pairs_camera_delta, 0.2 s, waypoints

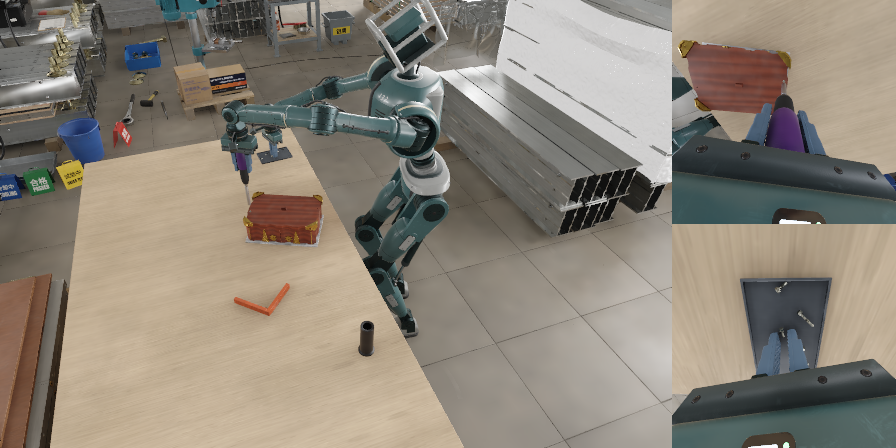R -287 -327 2203, 1 76 64, -57 -52 63, 12. L -318 -193 1631, 1 76 65, -97 -14 19, 35. Base. Camera 1185, -2 -76 -65

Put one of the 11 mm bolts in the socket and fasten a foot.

R: rotation rx=+0.0 ry=+0.0 rz=+0.0 grip=-5 | L: position x=+0 y=-1 z=+0 grip=-35 | base forward=+0 left=+0 turn_left=+0.0
